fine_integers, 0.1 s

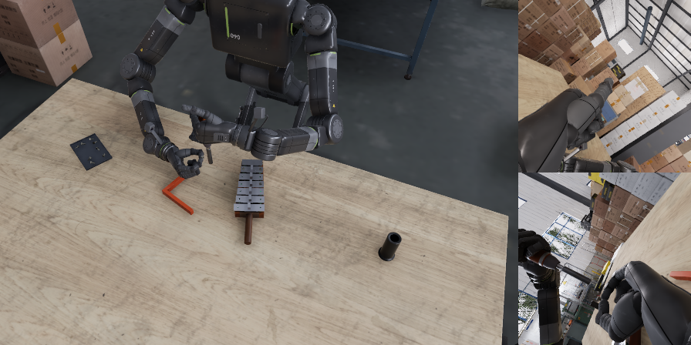R 475 39 141, -32 91 25, 94 33 -2, 0, tips 18 37 106, 20 51 107, 7 44 64, -10 42 58, -22 41 52. L 474 25 347, -51 -85 10, -86 50 -8, 0, tips 66 -94 79, 21 -35 69, 5 -31 62, -11 -30 63, -30 -50 74. Base. Camera 1167 517 1083, -58 -25 -77, -40 91 1
47524,3929,14076,-8156,-11228,-10259,0,1783,3749,10632,1970,5092,10740,678,4399,6430,-1041,4203,5763,-2166,4146,5189,47367,2511,34733,7074,-13657,8947,0,6598,-9439,7943,2146,-3525,6885,510,-3075,6247,-1106,-2982,6261,-2996,-5039,7397,0,0,0

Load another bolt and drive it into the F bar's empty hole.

47523,3923,14088,-8163,-11233,-10259,0,1777,4068,10439,1957,4731,10497,676,4403,6424,-1058,4217,5765,-2100,4069,5254,45461,-557,34527,7100,-13616,8872,0,6345,-9569,7914,2160,-3597,6600,515,-3349,5916,-1127,-3196,5919,-2974,-5031,7423,-11,16,2
